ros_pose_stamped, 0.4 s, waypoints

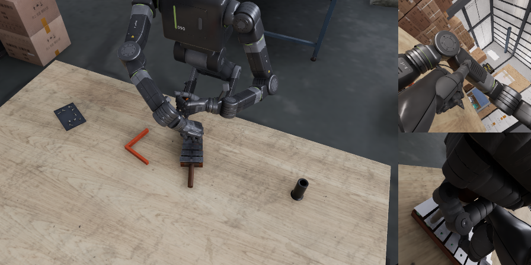R 433 175 53, 0 0 -100, -59 80 0, 0, tips 18 40 105, 20 51 108, 7 44 64, -10 42 57, -22 41 52. L 366 67 223, -25 -96 9, -96 24 -11, 0, tips 65 -95 79, 22 -36 69, 5 -32 65, -11 -31 64, -30 -50 75. Base. Camera 1167 517 1083, -58 -25 -77, -40 91 1
right_pose: {position: {x: 0.4325, y: 0.1749, z: 0.0532}, orientation: {x: -0.313, y: 0.950, z: -0.001, w: 0.001}}
right_gripper: {position: 0.0000}
right_thumb: {thumb_x: 0.0178, thumb_y: 0.0402, thumb_z: 0.1052}
right_index: {index_x: 0.0196, index_y: 0.0507, index_z: 0.1076}
right_middle: {middle_x: 0.0066, middle_y: 0.0443, middle_z: 0.0644}
right_ring: {ring_x: -0.0099, ring_y: 0.0421, ring_z: 0.0574}
right_little: {little_x: -0.0218, little_y: 0.0414, little_z: 0.0523}
left_pose: {position: {x: 0.3665, y: 0.0671, z: 0.2233}, orientation: {x: 0.383, y: -0.554, z: 0.483, w: 0.559}}
left_gripper: {position: 0.0000}
left_thumb: {thumb_x: 0.0654, thumb_y: -0.0947, thumb_z: 0.0795}
left_index: {index_x: 0.0216, index_y: -0.0360, index_z: 0.0691}
left_middle: {middle_x: 0.0050, middle_y: -0.0322, middle_z: 0.0646}
left_ring: {ring_x: -0.0109, ring_y: -0.0310, ring_z: 0.0636}
left_little: {little_x: -0.0298, little_y: -0.0503, little_z: 0.0746}
base: {forward: 0.0000, left: 0.0000, turn_left: 0.000}

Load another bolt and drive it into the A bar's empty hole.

right_thumb: {thumb_x: 0.0174, thumb_y: 0.0422, thumb_z: 0.1040}
right_index: {index_x: 0.0201, index_y: 0.0476, index_z: 0.1058}
right_middle: {middle_x: 0.0065, middle_y: 0.0444, middle_z: 0.0644}
right_ring: {ring_x: -0.0100, ring_y: 0.0417, ring_z: 0.0577}
right_little: {little_x: -0.0211, little_y: 0.0406, little_z: 0.0530}
left_pose: {position: {x: 0.3650, y: 0.0666, z: 0.2237}, orientation: {x: 0.384, y: -0.556, z: 0.482, w: 0.558}}
left_thumb: {thumb_x: 0.0635, thumb_y: -0.0957, thumb_z: 0.0791}
left_index: {index_x: 0.0220, index_y: -0.0366, index_z: 0.0671}
left_middle: {middle_x: 0.0050, middle_y: -0.0342, middle_z: 0.0606}
left_ring: {ring_x: -0.0109, ring_y: -0.0330, ring_z: 0.0598}
left_little: {little_x: -0.0297, little_y: -0.0503, little_z: 0.0742}
base: {forward: -0.0001, left: 0.0002, turn_left: 0.000}
